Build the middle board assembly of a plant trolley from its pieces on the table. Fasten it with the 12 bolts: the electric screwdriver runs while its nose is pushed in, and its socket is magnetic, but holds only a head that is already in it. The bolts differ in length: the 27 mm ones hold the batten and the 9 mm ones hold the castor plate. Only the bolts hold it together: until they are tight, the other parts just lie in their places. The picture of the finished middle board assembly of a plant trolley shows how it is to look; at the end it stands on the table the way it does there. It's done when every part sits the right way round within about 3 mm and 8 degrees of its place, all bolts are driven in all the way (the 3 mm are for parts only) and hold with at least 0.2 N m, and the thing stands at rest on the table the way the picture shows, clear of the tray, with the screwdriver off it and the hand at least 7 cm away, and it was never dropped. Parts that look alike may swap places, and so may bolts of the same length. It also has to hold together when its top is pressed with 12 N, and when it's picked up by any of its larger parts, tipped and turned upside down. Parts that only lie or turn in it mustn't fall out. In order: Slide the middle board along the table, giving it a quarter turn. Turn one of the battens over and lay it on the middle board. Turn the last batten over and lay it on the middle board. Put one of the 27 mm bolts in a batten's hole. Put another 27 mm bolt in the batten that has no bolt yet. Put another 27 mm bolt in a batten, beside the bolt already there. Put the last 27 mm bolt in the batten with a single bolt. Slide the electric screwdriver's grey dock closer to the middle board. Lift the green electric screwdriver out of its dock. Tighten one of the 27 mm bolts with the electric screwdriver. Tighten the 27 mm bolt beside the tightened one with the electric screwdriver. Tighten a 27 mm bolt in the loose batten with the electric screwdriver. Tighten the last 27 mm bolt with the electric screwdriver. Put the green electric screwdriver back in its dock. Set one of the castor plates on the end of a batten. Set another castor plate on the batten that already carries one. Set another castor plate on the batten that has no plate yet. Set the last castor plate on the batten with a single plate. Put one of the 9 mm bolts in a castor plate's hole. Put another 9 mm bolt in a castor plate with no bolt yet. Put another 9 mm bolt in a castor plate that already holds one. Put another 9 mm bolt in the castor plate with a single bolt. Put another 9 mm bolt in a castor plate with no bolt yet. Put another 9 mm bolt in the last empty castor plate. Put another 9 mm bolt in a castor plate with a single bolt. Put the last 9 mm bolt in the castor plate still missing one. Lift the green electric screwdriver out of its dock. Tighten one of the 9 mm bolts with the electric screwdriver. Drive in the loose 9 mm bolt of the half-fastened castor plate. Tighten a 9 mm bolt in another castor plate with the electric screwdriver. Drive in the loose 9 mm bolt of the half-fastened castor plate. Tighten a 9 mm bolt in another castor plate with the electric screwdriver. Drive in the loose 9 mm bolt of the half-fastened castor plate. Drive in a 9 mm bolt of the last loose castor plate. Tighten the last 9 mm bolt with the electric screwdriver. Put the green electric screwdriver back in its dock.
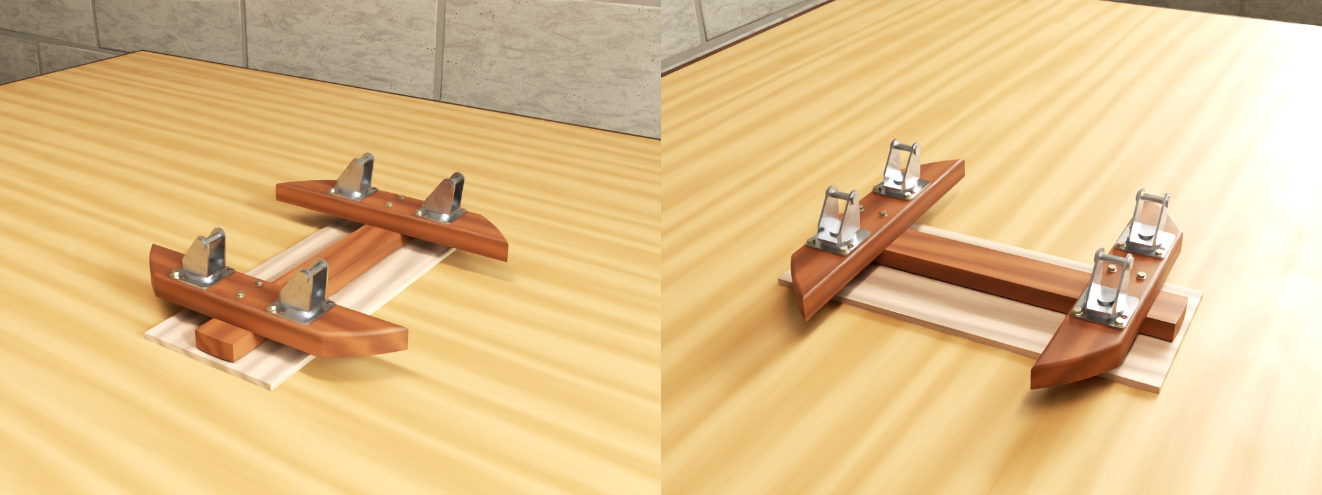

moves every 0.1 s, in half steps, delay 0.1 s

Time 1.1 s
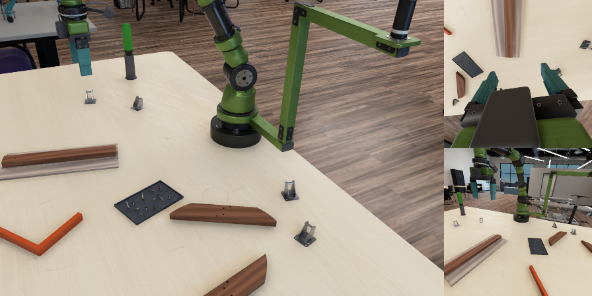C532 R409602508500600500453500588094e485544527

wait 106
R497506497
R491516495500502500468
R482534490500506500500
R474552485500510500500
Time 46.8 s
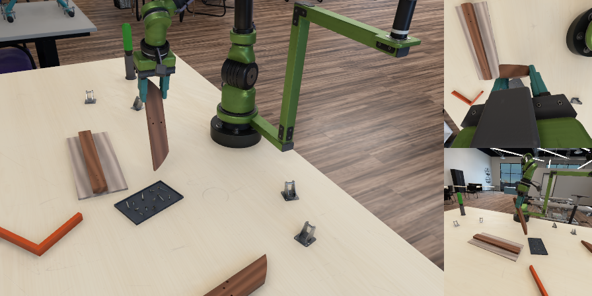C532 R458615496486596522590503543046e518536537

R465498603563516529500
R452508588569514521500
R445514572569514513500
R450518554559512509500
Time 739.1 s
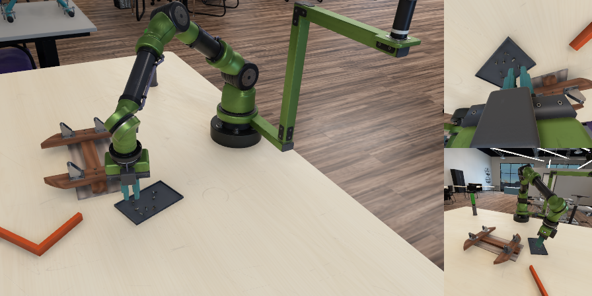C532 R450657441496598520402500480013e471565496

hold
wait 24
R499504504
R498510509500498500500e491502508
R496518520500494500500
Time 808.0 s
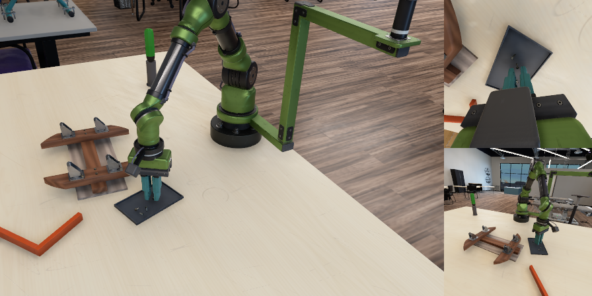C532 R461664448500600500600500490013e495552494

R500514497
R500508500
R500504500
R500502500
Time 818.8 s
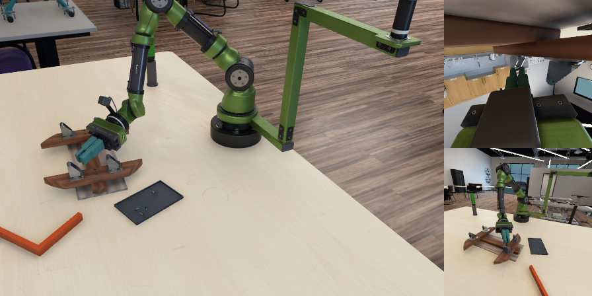C532 R413648465453523415588511454006e458563537

R498508499
hold
R501500498
hold
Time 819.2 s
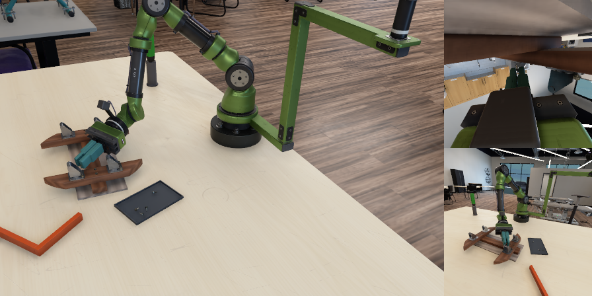C532 R412650464453523415588511454006e457565536

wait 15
R500502500
R500504500
R498504499
R498504499
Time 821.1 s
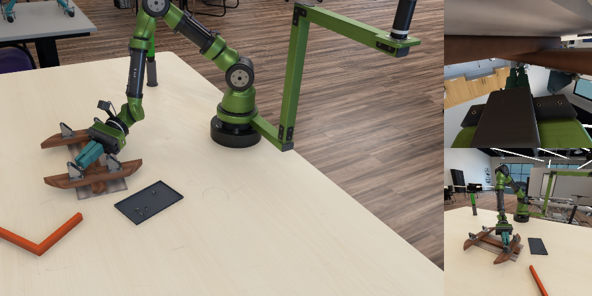C532 R412651464453523415588511454006e457565536

R500504500
R500504500
R500504500
hold
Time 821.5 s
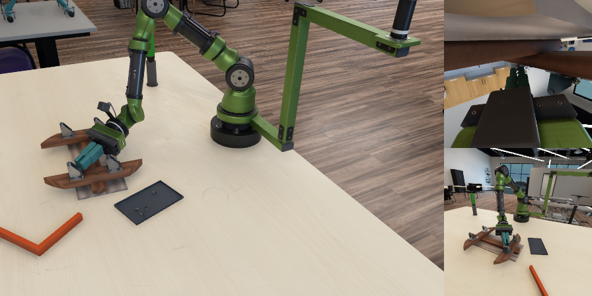C532 R412651464453523415588511454006e456566536

R501500498
R503500500
hold
R501500498
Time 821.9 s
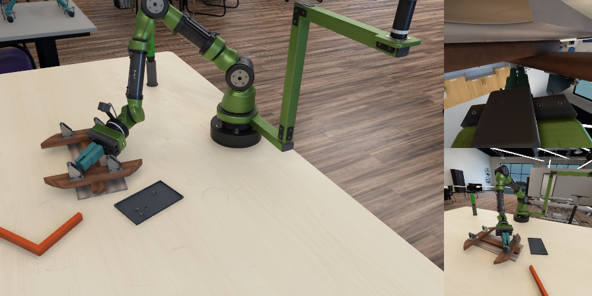C532 R413652464453523415588511454006e456566536

R501502498
R503502500
hold
R501502498
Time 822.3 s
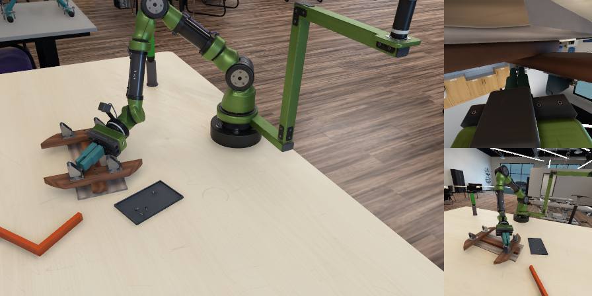C532 R413652464453523415588511454006e456566536

R501502498498500499500
hold
R502502501498500496500
R499502502497500492500
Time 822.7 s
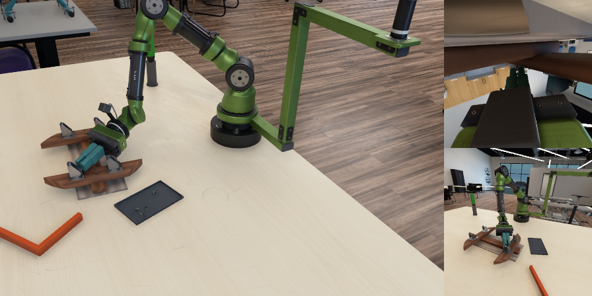C532 R413652464452523415588510454006e456566536

R499502502495498490500
R499502502495498490500
R499502502
hold
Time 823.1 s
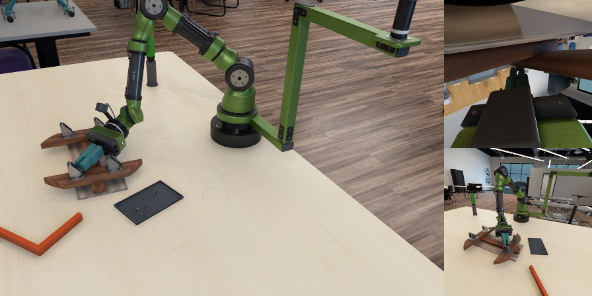C532 R412652464455523414589503454006e455567537

hold
hold
hold
hold
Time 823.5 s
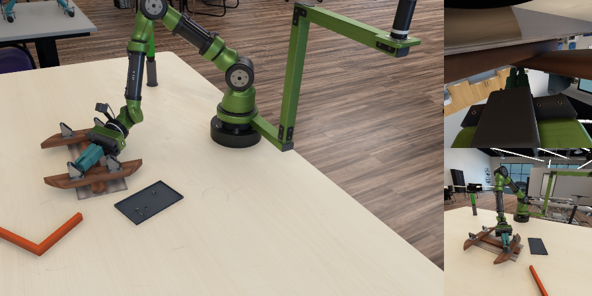C532 R412652464455523414589503454006e455567537

hold
R500500500500500500514
R500500500500500500507
hold
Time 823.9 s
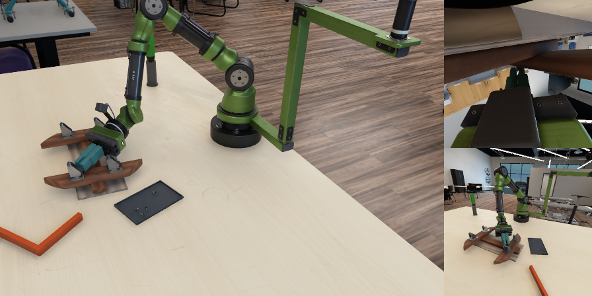C532 R412652464455523414589503454006e455567537

hold
hold
hold
hold
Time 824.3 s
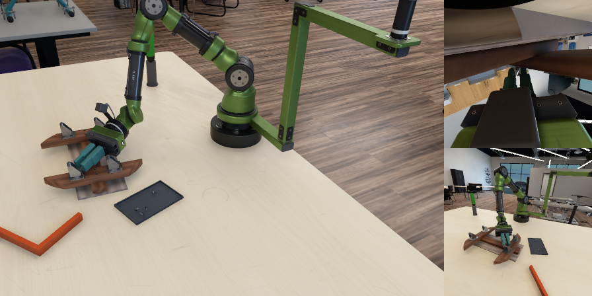C532 R412652464455523414589503454013e455567537

hold
hold
hold
hold
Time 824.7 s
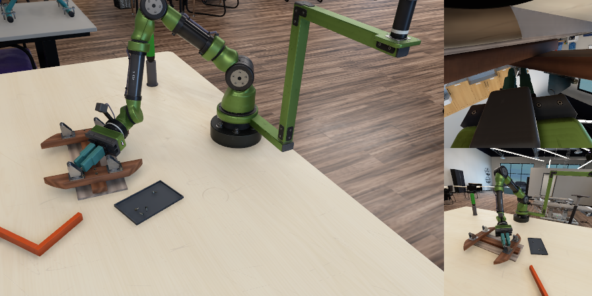C532 R412652464455523414589503454013e455567537

hold
hold
hold
hold
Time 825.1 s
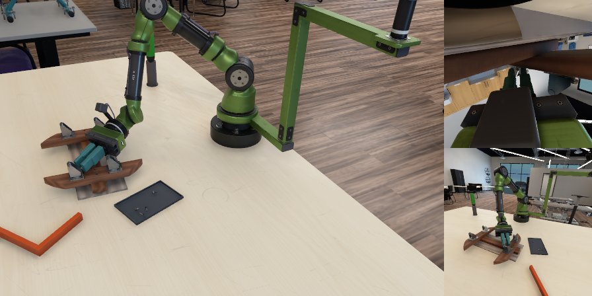C532 R412652464455523414589503454013e455567537

hold
hold
hold
hold
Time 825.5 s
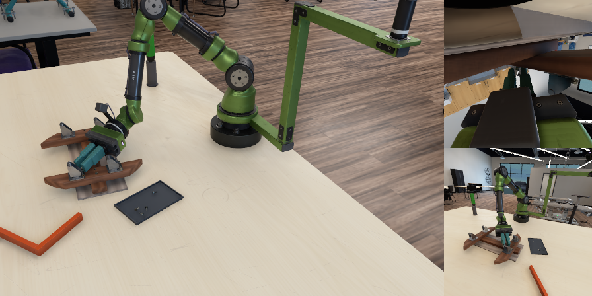C532 R412652464455523414589503454013e455567537

hold
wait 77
R503496505
R506490511
R510474516502500501500
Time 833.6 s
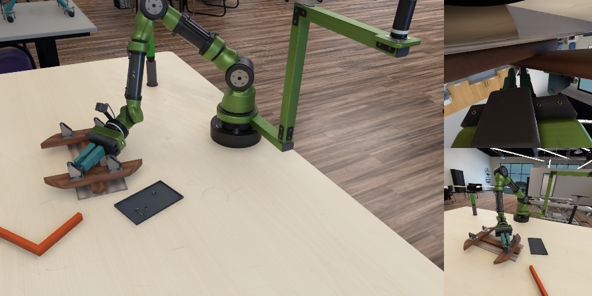C532 R413652464455523414589503454013e455567537

R510460516505498504500
R513456506515492513500
R517460493527486521500
R522474482537480530500
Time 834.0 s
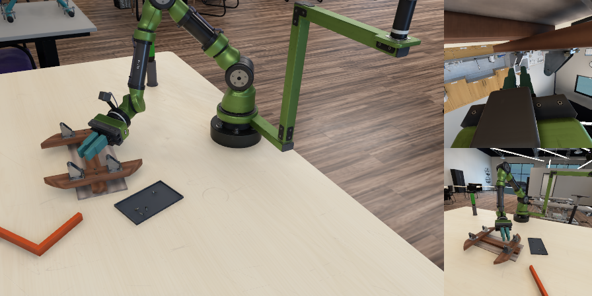C532 R415645467456525414590509457013e463559538

R525486474545472540500
R528494471550464546500
R529498470551460548500
R531500471548458545500
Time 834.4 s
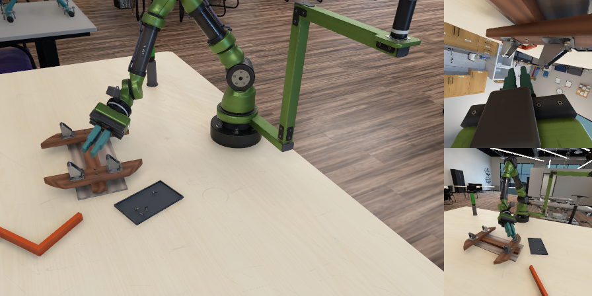C532 R420641462464542417588545485013e474549532

R529500473547454544500e533482487
R529500473547452544500
R531502474545448542500
R532504475542446540500
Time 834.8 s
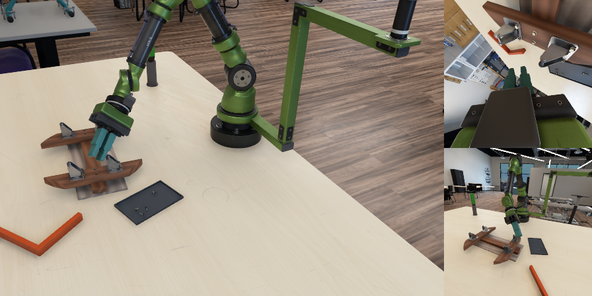C532 R427641456474561425564569533013e481545528

R531506477541444539500
R533508478539440537500
R533508478539438534500
R534508479536438532500
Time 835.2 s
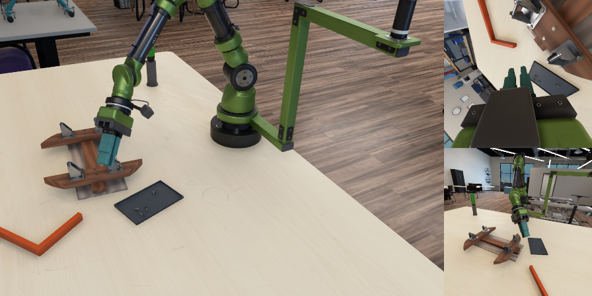C532 R434642451483576437519565573013e486544523

R534510479535436530500
R533512481534432528500
R534516482533430526500
R533518484533430523500
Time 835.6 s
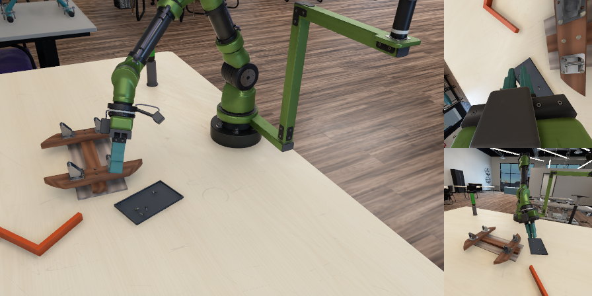C532 R441644446491588453466542584013e489544515

R533518484532428521500
R533518484529428518500
R533518487529428515500
R533518489529426512500
